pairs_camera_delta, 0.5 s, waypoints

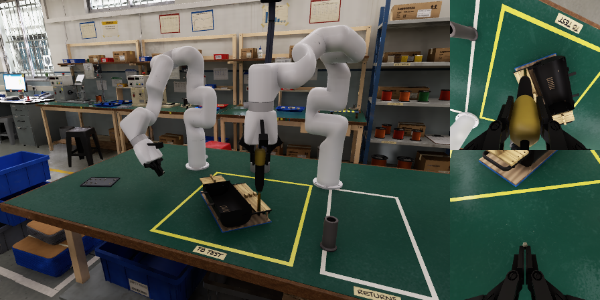R -299 93 1240, 57 82 -9, -52 27 -81, 2. L 112 22 874, 2 95 30, -100 1 4, 35. Camera 530, -2 -95 -30

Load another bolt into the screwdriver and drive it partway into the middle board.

R: position x=+101 y=-8 z=-12 rotation rx=-7.6 ry=-15.5 rz=-26.5 grip=-2 | L: position x=+0 y=+5 z=+3 rotation rx=-0.1 ry=+0.0 rz=+0.1 grip=-35
